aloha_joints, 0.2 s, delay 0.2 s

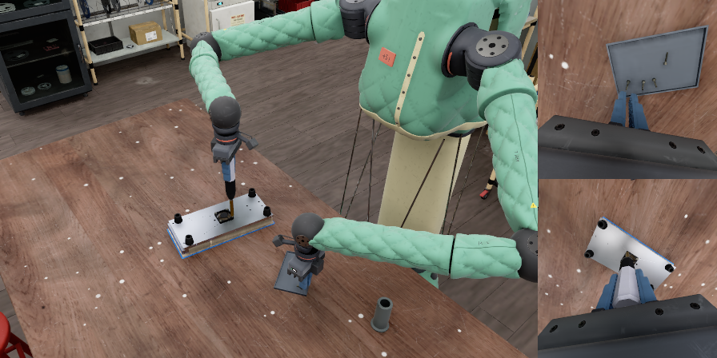R joints 70 44 -78 114 -104 94 122, 691 -139 226, -1 0 -100, 81 59 0, 29. L joints 59 47 -84 108 -115 80 -14, 675 198 35, -1 0 -100, -97 -23 1, 7. Torso joints 755. Base. Camera 1261 790 1061, -48 -62 -62, -79 61 0
[1.036, 0.827, -1.474, 1.893, -2.011, 1.400, -0.252, 0.06, 1.226, 0.762, -1.356, 1.991, -1.813, 1.645, 2.134, 0.27, 0.755, 0.000, 0.000, 0.000]

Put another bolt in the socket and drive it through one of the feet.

[1.036, 0.827, -1.473, 1.894, -2.010, 1.401, -0.252, 0.16, 1.222, 0.761, -1.360, 1.992, -1.821, 1.642, 2.136, 0.17, 0.755, 0.000, 0.000, 0.000]
